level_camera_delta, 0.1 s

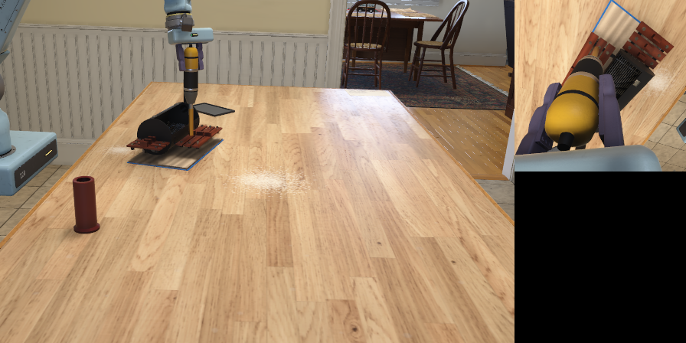R -168 250 1431, 13 96 -23, -87 0 -50, 36. Base. Camera 488, 1 34 94, 100 -3 0

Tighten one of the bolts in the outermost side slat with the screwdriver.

R510484499501501500464
